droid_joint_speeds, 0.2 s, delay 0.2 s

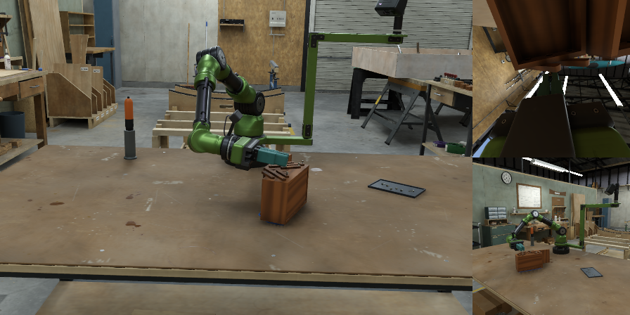R joints 29 54 22 82 44 88 23, 540 78 160, 24 96 -13, -97 25 0, 6. Camera 1688 -30 473, -97 -1 -26, -1 100 3

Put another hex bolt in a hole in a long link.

[-0.05, 0.13, -0.03, -0.26, -0.06, 0.06, 0.09, 1.00]
